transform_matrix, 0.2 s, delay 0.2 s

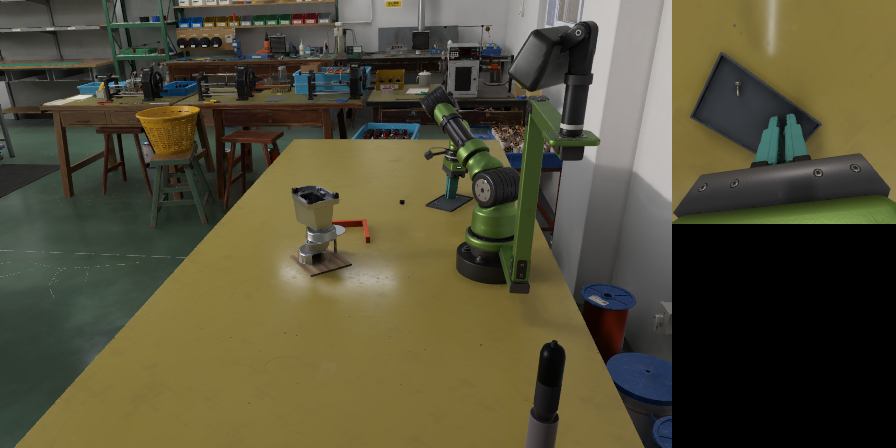R 80 -496 16, 7 2 -100, 26 -97 0, 11. Camera 173 1244 648, 16 -91 -39, -99 -16 -4
matrix: 0.963 0.260 0.071 0.080 0.259 -0.966 0.020 -0.496 0.074 0.000 -0.997 0.016; gripper: 0.011

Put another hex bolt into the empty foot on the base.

matrix: 0.963 0.261 0.072 0.080 0.260 -0.965 0.021 -0.496 0.075 -0.001 -0.997 0.015; gripper: 0.000
